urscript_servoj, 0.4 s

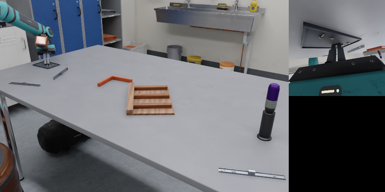R joints -40 24 95 -23 101 152, 616 353 19, -22 -69 -69, 95 -31 0, 6. Base. Camera 251 -1391 526, 49 77 -41, 85 -53 -1
servoj([-0.6978, 0.4204, 1.6582, -0.4006, 1.7670, 2.6516])
rq_move(241)
set_base([0.000, 0.000, 0.0000])

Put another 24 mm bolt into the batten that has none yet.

servoj([-0.6686, 0.3879, 1.6438, -0.4292, 1.7881, 2.5005])
rq_move(255)
